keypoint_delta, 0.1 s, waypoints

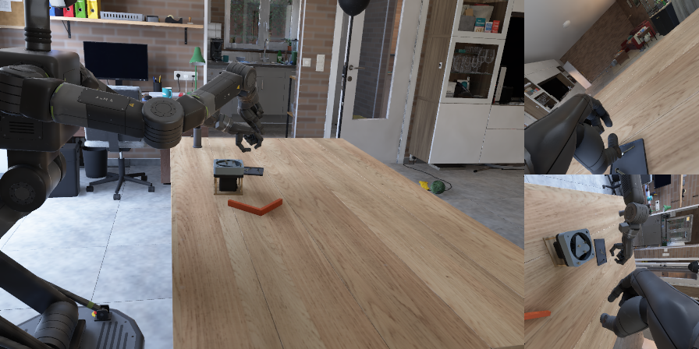R 7 286 1348, 57 81 15, -37 10 92, 11, tips 15 29 125, 15 66 125, 6 43 74, -10 40 66, -22 39 60. L -11 434 1649, 39 92 11, -90 40 -16, 4, tips 17 -33 107, 18 -61 108, 7 -43 74, -10 -40 66, -21 -39 60. Base. Camera 536, 2 31 95, 100 -5 0

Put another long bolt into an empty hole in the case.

R500500498502499498497500506t500500500i500500500m500500500r500500500l501500500 L525519542464509470463517482t500500500i500500500m500500500r500500500l500500500 B500500500
